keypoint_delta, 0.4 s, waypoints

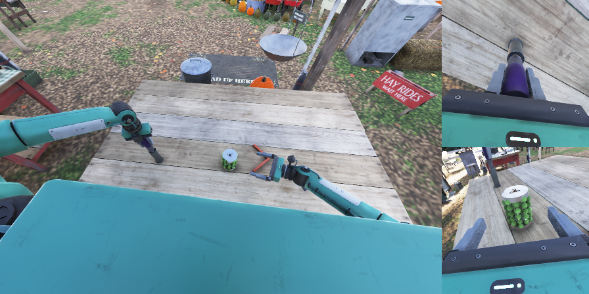R 175 662 315, -91 17 38, 38 1 92, 108. L -368 613 400, 0 100 0, 97 0 24, 34. Base. Camera 790, 0 85 53, 100 0 0

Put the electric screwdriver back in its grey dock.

R500500501501500499501500499 L500506500491501498511501502 B500500500
